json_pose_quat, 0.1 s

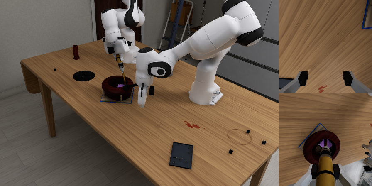R 384 -38 216, -4 33 -94, 0 94 33, 30. L 467 276 114, 0 0 -100, -76 -66 0, 71. Camera 1236 1090 859, -57 -63 -53, -75 66 3
{"right": {"position": [0.384, -0.038, 0.216], "rotation": [0.017, 0.004, -0.985, -0.169], "gripper": 0.030}, "left": {"position": [0.467, 0.276, 0.114], "rotation": [0.002, -0.910, 0.415, -0.001], "gripper": 0.071}}

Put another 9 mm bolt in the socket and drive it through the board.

{"right": {"position": [0.384, -0.037, 0.217], "rotation": [0.019, 0.004, -0.987, -0.157], "gripper": 0.000}, "left": {"rotation": [0.001, -0.910, 0.415, -0.001]}}
